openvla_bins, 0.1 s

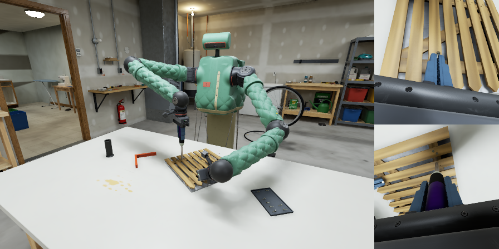R -33 68 1011, 1 95 31, -45 -27 85, 30. L 74 244 884, -28 32 91, 94 -11 33, 2. Base. Camera 539, 0 -95 -31

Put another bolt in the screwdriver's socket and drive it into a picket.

128 127 128 128 128 128 45 128 128 128 128 128 128 9 128 128 128
